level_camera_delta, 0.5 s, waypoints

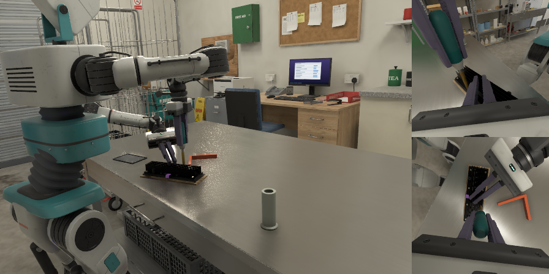R -113 325 1232, 0 100 0, 44 0 90, 30. L -162 404 1225, 35 45 -82, -92 0 -39, 12. Base. Camera 472, -1 25 97, 100 6 0

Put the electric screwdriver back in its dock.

R520447472500501500470 L499503501501499501501 B500500500
